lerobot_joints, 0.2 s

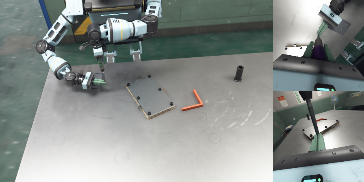R joints 61 49 -62 98 -27 36 -104, 477 -95 102, 18 98 -8, 98 -18 0, 2. L joints 123 -3 -84 75 -85 97 -2, 479 -87 262, 0 0 -100, -99 -17 0, 34. Torso joints 414. Base. Camera 1749 168 1287, -70 -4 -71, 2 100 -8
{"right_j1.pos": 60.8, "right_j2.pos": 49.2, "right_j3.pos": -62.3, "right_j4.pos": 98.1, "right_j5.pos": -26.7, "right_j6.pos": 35.9, "right_j7.pos": -104.1, "right_grip.pos": 2, "left_j1.pos": 122.7, "left_j2.pos": -2.8, "left_j3.pos": -83.9, "left_j4.pos": 75.3, "left_j5.pos": -84.9, "left_j6.pos": 97.4, "left_j7.pos": -1.6, "left_grip.pos": 31, "t1.pos": 414.1, "forward.pos": 0.0, "left.pos": 0.0, "turn_left.pos": 0.0}

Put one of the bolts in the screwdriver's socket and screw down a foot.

{"right_j1.pos": 60.6, "right_j2.pos": 49.1, "right_j3.pos": -62.0, "right_j4.pos": 98.1, "right_j5.pos": -26.4, "right_j6.pos": 36.1, "right_j7.pos": -104.3, "right_grip.pos": 4, "left_j1.pos": 122.6, "left_j2.pos": -2.8, "left_j3.pos": -84.0, "left_j4.pos": 75.7, "left_j5.pos": -85.1, "left_j6.pos": 97.2, "left_j7.pos": -1.3, "left_grip.pos": 0, "t1.pos": 414.2, "forward.pos": 0.0, "left.pos": 0.0, "turn_left.pos": 0.0}
